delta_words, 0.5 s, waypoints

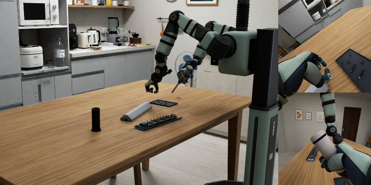R 283 405 2067, 17 60 -78, -88 -26 -39, 0, tips 13 41 100, 18 43 103, 4 30 98, -9 37 99. L 90 488 2080, 19 96 22, 80 -2 -60, 2, tips 15 -28 91, 16 -50 92, 6 -36 62, -9 -34 55. Base. Camera 1326, 0 23 97, 100 -1 0

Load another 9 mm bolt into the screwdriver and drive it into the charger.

R right 85 down 76 away 77 tipaway 9 ccw 21 tipleft 19t509523486i498478484m500499499r500498499 L right 7 down 30 away 37 tipnear 1 ccw 16t500500500i500500500m499500500r500500499 B500500500
